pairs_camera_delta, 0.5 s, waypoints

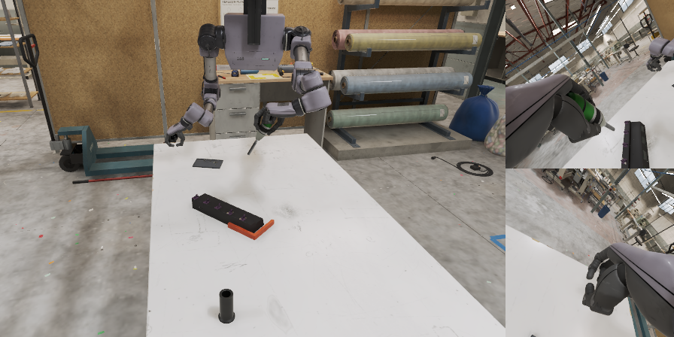R -400 -113 1820, -5 84 54, -100 -6 0, 0, tips 15 36 108, 22 57 109, 5 44 74, -11 40 66, -27 38 59. L 41 -146 1282, -48 75 46, 87 48 13, 29, tips 15 -24 124, 22 -68 125, 5 -68 125, -12 -43 56, -28 -40 51. Base. Camera 831, 2 -89 -45

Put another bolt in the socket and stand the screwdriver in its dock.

R: position x=-1 y=+0 z=+0 rotation rx=-0.2 ry=+0.0 rz=-0.1 grip=+1 thumb thumb_x=+0 thumb_y=+0 thumb_z=+0 index index_x=-1 index_y=+0 index_z=+0 middle middle_x=+0 middle_y=+0 middle_z=+0 ring ring_x=+0 ring_y=+0 ring_z=+0 little little_x=+0 little_y=+0 little_z=+0 | L: position x=-1 y=-1 z=+0 rotation rx=+0.0 ry=+0.0 rz=+0.1 grip=-15 thumb thumb_x=+3 thumb_y=-31 thumb_z=-11 index index_x=+0 index_y=+14 index_z=-4 middle middle_x=-1 middle_y=+14 middle_z=-6 ring ring_x=+0 ring_y=+0 ring_z=+0 little little_x=+0 little_y=+0 little_z=+0 | base forward=-133 left=+7 turn_left=+16.8
